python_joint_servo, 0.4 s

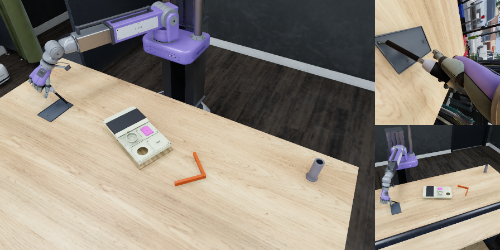R joints 21 92 154 -11 -56 -35, 727 -302 80, -12 -50 -86, 98 8 -19, 0, tips 65 95 79, 21 44 86, 5 35 82, -11 34 78, -27 40 74. Torso joints 520. Base. Camera 1409 915 1021, -62 -34 -71, -49 87 1
arm.servo_j([0.361, 1.602, 0.154, -0.188, -0.969, -0.606])
arm.gripper.move(0.000)
arm.move_thumb(0.065, 0.095, 0.079)
arm.move_index(0.021, 0.044, 0.086)
arm.move_middle(0.005, 0.035, 0.082)
arm.move_ring(-0.011, 0.034, 0.078)
arm.move_little(-0.027, 0.040, 0.074)
torso.move(0.520)
base.move(0.000, 0.000, 0.000)

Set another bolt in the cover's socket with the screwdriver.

arm.servo_j([0.253, 1.614, 0.147, -0.576, -1.085, -0.274])
arm.move_thumb(0.064, 0.096, 0.080)
arm.move_index(0.021, 0.042, 0.081)
arm.move_middle(0.005, 0.035, 0.076)
arm.move_ring(-0.011, 0.033, 0.074)
arm.move_little(-0.027, 0.039, 0.072)
